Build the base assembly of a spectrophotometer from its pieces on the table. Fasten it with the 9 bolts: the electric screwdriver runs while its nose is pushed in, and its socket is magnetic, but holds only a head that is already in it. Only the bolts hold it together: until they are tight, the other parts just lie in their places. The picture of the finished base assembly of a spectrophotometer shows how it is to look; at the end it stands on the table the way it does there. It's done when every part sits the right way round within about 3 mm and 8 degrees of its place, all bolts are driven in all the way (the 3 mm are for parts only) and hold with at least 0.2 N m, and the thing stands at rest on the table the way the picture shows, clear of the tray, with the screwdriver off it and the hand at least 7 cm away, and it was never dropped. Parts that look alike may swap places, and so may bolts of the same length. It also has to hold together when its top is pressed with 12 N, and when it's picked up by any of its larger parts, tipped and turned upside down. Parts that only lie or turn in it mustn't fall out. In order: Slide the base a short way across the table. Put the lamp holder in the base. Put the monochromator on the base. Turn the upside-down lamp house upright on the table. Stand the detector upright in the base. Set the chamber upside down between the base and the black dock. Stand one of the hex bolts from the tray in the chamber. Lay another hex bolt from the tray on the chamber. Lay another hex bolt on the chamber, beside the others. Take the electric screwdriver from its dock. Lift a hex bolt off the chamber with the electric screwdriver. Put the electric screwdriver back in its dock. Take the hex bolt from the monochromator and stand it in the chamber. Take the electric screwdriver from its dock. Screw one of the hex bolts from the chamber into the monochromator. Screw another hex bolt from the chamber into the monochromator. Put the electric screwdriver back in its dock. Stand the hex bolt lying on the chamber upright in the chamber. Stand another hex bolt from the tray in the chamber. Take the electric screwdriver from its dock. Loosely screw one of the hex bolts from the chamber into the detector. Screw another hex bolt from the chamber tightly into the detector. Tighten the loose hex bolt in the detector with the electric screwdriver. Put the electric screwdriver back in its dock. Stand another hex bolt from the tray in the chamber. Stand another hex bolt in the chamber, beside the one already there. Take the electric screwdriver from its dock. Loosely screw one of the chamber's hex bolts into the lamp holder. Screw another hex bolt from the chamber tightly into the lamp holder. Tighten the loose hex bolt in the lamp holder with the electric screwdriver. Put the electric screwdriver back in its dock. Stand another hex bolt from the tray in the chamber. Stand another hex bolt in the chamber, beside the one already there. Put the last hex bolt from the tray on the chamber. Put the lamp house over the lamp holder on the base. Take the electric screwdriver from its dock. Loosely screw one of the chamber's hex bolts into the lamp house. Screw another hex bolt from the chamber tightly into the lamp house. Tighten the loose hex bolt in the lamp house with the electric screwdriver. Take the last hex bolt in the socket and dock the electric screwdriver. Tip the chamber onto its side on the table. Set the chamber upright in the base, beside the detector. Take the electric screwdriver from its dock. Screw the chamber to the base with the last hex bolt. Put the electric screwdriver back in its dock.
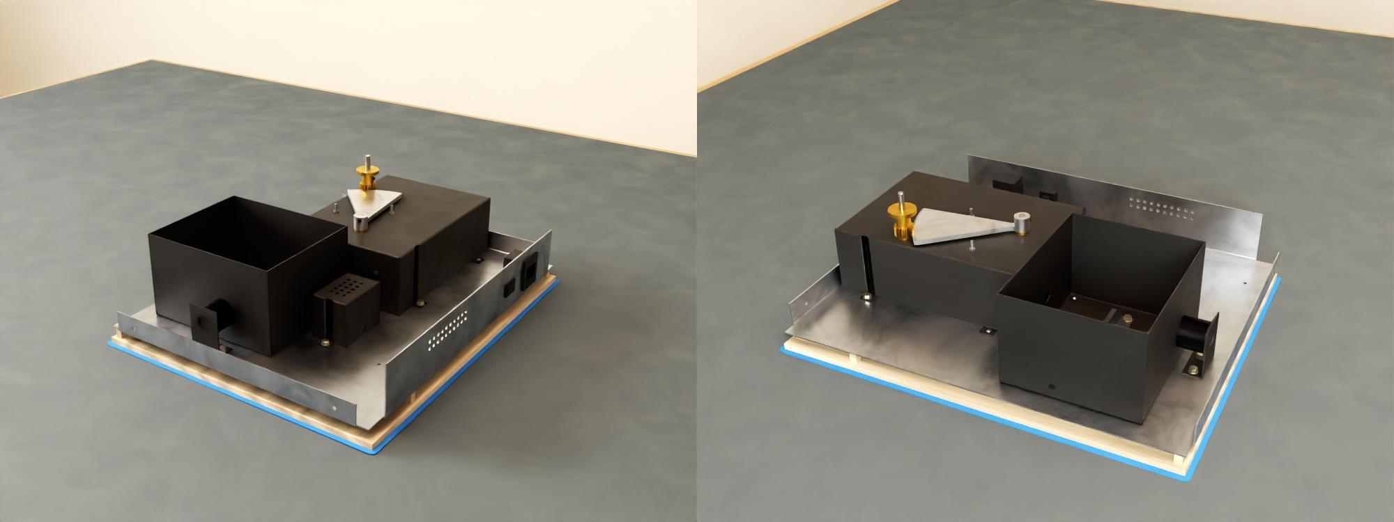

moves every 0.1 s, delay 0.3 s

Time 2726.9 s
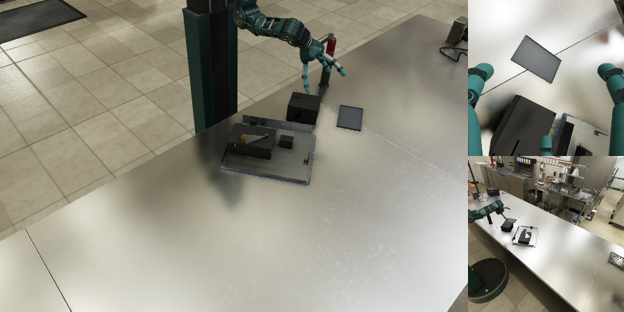C544 R589691556555578469469484406148t500416652i572542653m427542653e514655610

Re503515496
R500501500e503513497
hold
hold
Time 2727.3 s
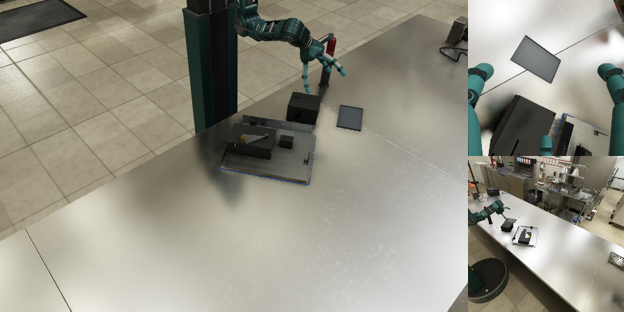C544 R589691556555578469469484406148t500416652i572542653m427542653e515662609

hold
hold
hold
hold
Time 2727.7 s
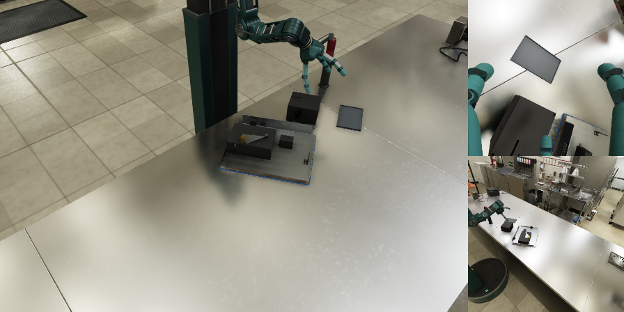C544 R589691556555578469469484406148t500416652i572542653m427542653e515664608

hold
hold
hold
hold
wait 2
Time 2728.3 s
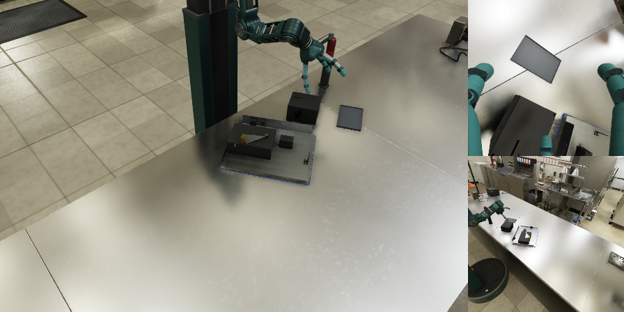C544 R589691556555578469469485406148t500416652i572542653m427542653e515664608

hold
hold
hold
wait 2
R500498500
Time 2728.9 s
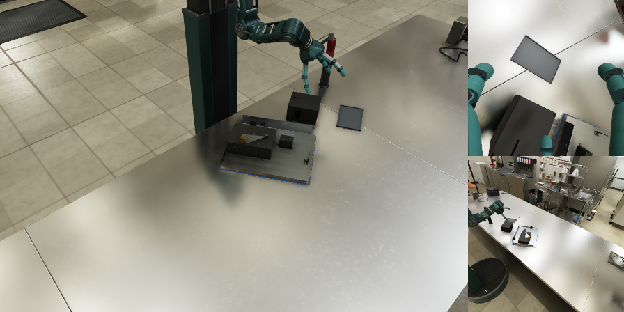C544 R589691556555578469469485406148t500416652i572542653m427542653e515664609

R497490500499499498500
R494480501497498496500
R489469501495498494500
R485463501493497492500
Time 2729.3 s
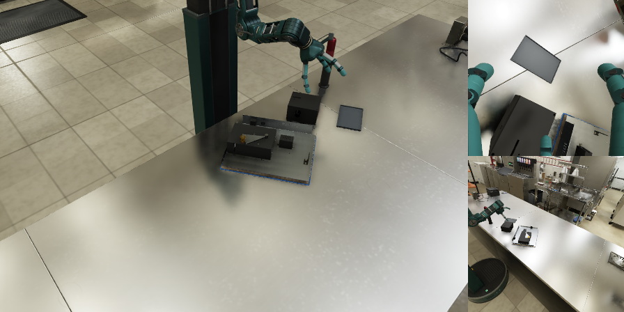C544 R588690556556577469470484406148t500416652i572542653m427542653e515664609

R481467501491495489500
R477476501490494487500
R476488501489495486500
R476499501489495486500
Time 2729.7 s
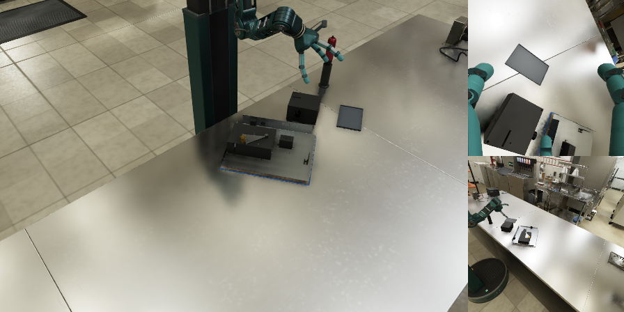C544 R583675557566566465472478406148t500416652i572542653m427542653e512665612

R476510501489494486500
R476519501489494486500
R476529501488495486500
R476538500488495487500
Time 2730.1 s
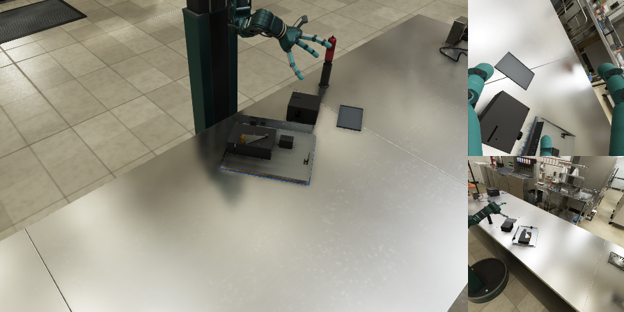C544 R572673558581545462475468409148t500416652i572542653m427542653e507665624

R478544501489495488500
R481547501491496489500
R483550501492496491500
R486550500493497493500
